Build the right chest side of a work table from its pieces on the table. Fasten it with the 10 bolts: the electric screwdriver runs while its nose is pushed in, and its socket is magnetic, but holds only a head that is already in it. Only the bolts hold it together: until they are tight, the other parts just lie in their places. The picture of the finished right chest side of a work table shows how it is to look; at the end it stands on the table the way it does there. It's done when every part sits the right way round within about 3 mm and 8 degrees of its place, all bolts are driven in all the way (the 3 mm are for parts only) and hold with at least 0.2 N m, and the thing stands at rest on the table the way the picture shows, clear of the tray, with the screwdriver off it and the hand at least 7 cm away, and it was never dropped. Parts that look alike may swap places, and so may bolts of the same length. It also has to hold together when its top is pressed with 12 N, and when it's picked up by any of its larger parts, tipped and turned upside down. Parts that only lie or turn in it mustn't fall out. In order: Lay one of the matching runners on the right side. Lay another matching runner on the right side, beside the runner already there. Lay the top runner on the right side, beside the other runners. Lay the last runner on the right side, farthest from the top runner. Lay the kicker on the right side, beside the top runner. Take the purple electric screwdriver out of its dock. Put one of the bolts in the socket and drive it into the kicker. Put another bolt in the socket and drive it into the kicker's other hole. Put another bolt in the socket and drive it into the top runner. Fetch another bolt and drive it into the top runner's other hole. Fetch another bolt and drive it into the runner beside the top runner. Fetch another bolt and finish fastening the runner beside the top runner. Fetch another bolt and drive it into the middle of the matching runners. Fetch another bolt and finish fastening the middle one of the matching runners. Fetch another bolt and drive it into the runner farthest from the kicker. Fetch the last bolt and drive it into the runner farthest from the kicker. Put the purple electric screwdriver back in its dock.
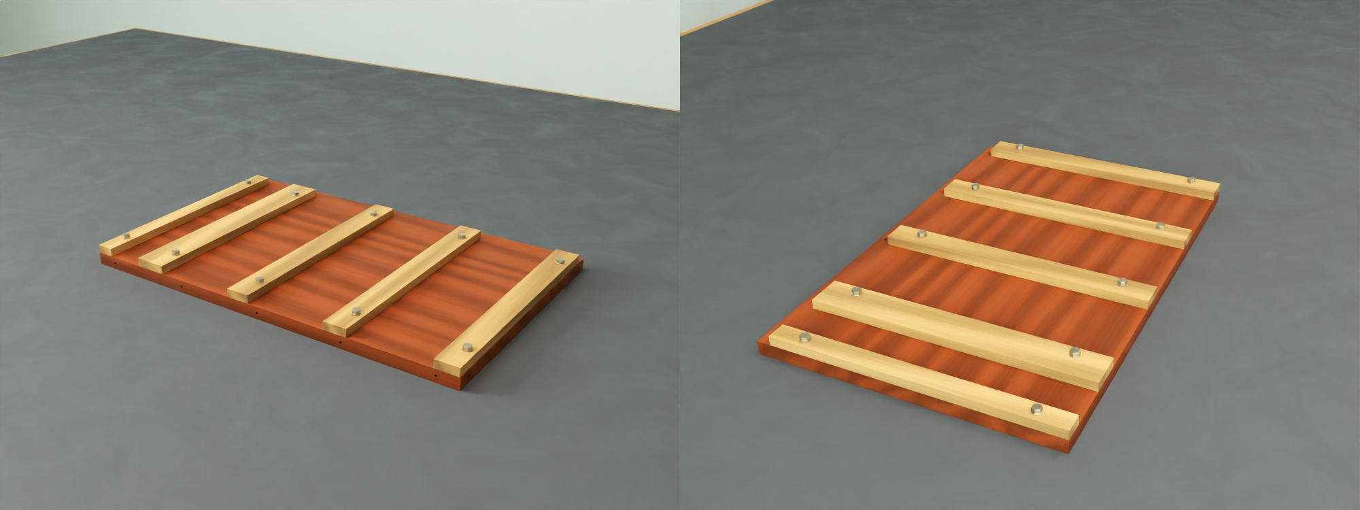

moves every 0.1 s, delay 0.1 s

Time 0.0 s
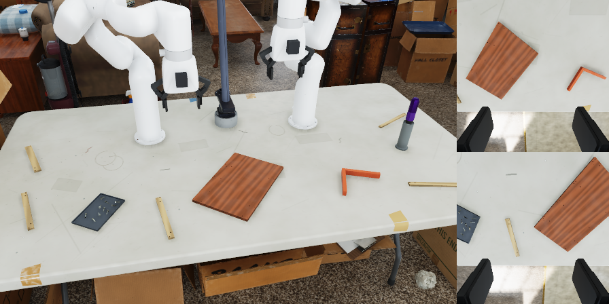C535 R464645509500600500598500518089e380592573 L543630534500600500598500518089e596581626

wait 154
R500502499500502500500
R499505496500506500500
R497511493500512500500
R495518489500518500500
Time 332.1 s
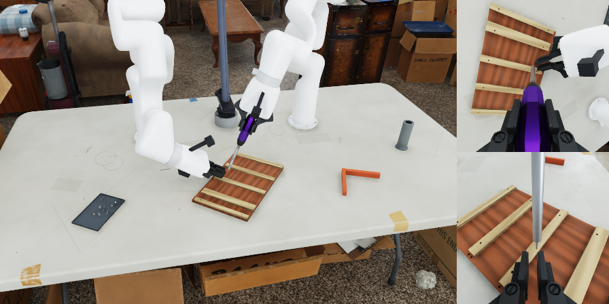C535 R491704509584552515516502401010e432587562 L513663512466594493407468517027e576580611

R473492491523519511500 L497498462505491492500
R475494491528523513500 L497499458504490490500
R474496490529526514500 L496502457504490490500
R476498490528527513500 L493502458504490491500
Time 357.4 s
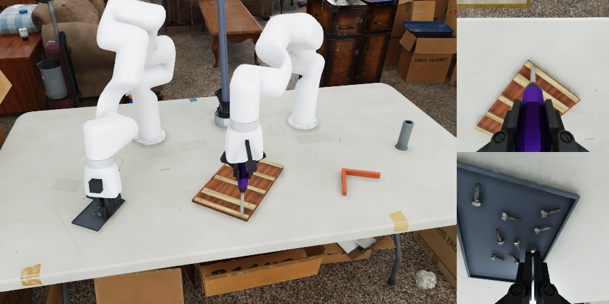C535 R402716473497597478599500489002e432590556 L509677471500600501402500482027e550610569

R505483502501489501500 L504500501500500503500
R512479505502478501500 L509502502499500506500
R518481508502467501500 L513503503499500509500
R522486509502461501500 L517503504498500511500
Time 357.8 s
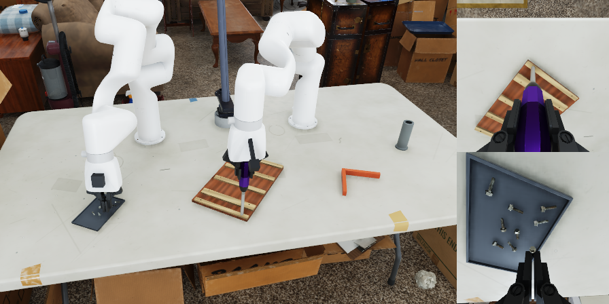C535 R405710474500598479600501506002e429586562 L511676471496600500402496482027e552607570

R525490510501458501500 L519504504498500512500
R525492511500457501500 L521505504498500513500
R525494512499458500500 L520506505498500513500
R527494512498458499500 L520506504498500513500
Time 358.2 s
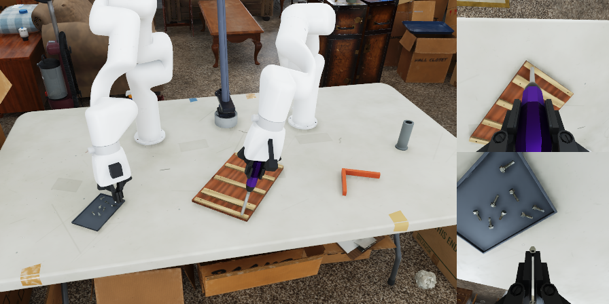C535 R415706479509598483578503562002e423583569 L518677472476597496405476483027e560598576

R526495511497458498500 L514500503500499509500
R526496511496458498500 L506489502
R525497511494458498500 L499476508502497499500
R525497511493458497500 L497466515502493500500
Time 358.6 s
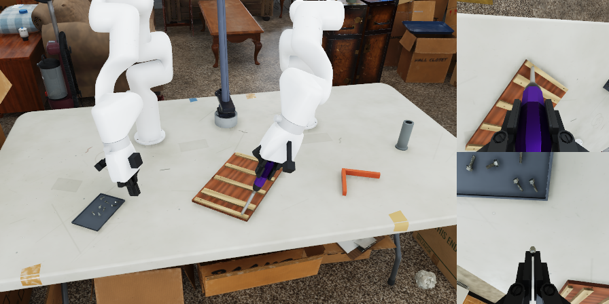C535 R426703484520597488526506596002e421582573 L524678474462593495409462482027e566594578

R526498511492459497500 L496469526503491500500
R526498511491459496500 L491476538504491501500
R525498511491460496500 L490481543504491501500
R525496511489460495500 L492483544504491501500
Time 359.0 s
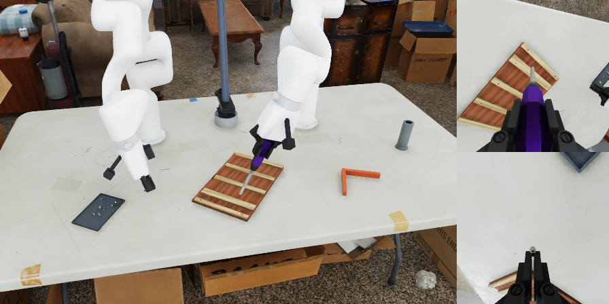C535 R438703489530595493465518592002e420581575 L522665485463593494412463469027e569587590

R526497511488459495500 L490484545504491501500
R526497511487460495500 L489485546504491500500
R526497510486461494500 L492488539503493500500
R525497510485461493500 L494493528503495500500
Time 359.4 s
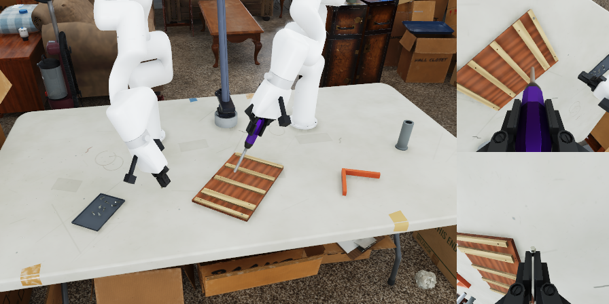C535 R450701494541591498419537545002e420581577 L517658507463593494419464454027e576580610

R526498511484461493500 L496500518503496500500
R526497512483462492500 L495503511501498501500
R525498512482463492500 L497505505
R526498512481463491500 L498505502
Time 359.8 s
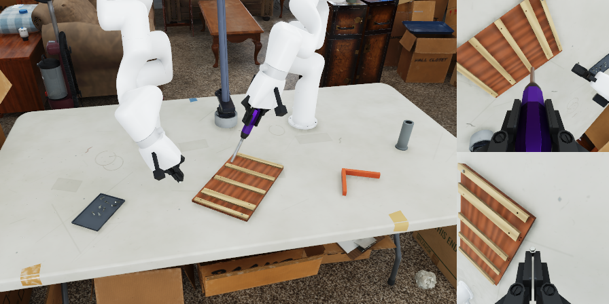C535 R461700498550586503415550483002e421581577 L516658514463593494421465449027e578580614

R526498512481464491500 L499502500500500500500
R525498511479464490500
R526499511478465490500
R526500510477466490500
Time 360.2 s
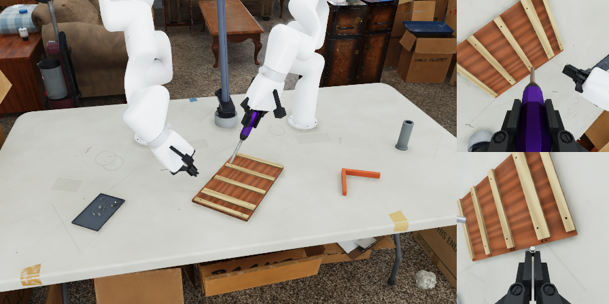C535 R471699503558581507442547434002e422581577 L515660514463593494421465449027e577580614

R526502510476466489500 L500499500
R525503509476468488500
R524505509478471489500
R522506507480476491500
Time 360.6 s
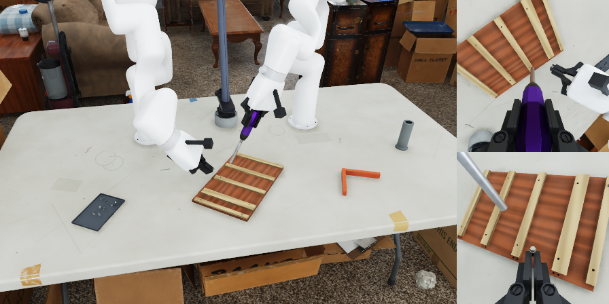C535 R484700507567573511495519402002e427582573 L515659514463593494421465449027e577580614

R518509506486483494500
R515510505492491496500
R511508502496496498500
R507506502
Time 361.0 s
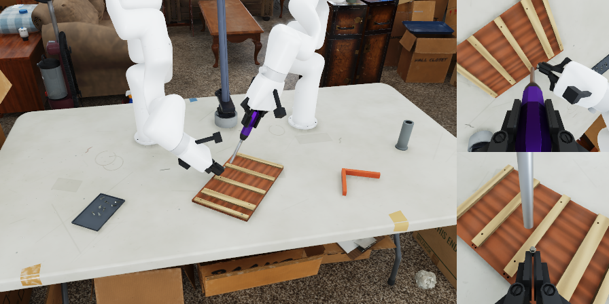C535 R491703509570570513517502401002e430583570 L515659514463593494421465449027e577580614

R504503501
hold
hold
hold
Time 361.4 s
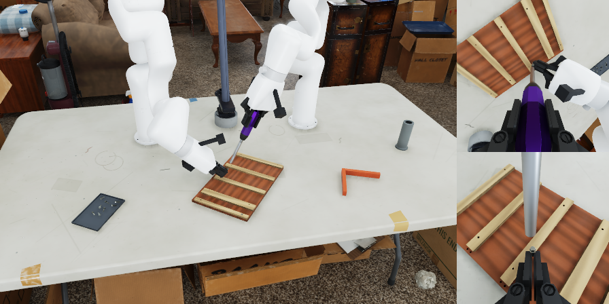C535 R493705510570570513518500402002e431584569 L515659514463593494421465449027e577580614

hold
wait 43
L499502499
L498504499
L497505500
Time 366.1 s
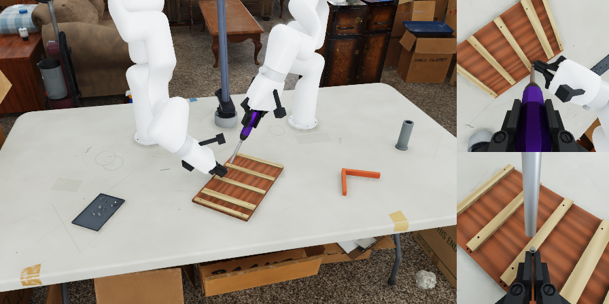C535 R493705510570570513518500402002e431584569 L515660514463593494421465449027e577580613

L497504499
L498504499
L498504499
L498503499
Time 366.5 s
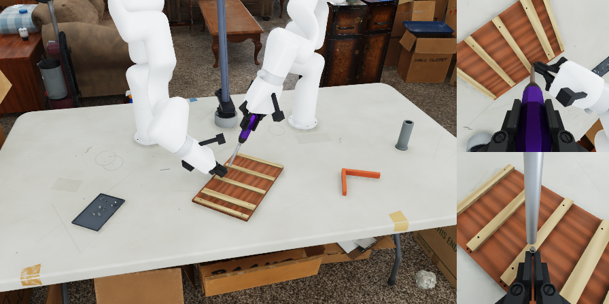C535 R493705510570570513518500402002e431584569 L514662514463593495421465449027e577580612

L499504500
L499502500
L499502500
L499502500
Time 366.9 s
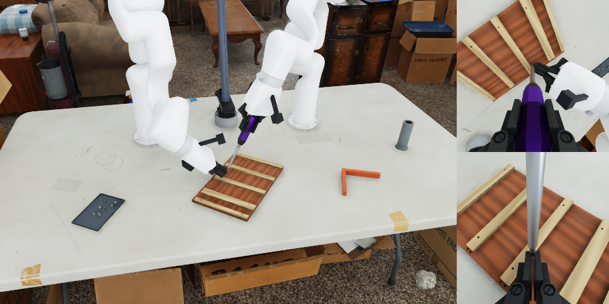C535 R493705510570570513518500402002e431584569 L514664513463593494421465449027e576580611

L500502500
L500501500
hold
L500501499
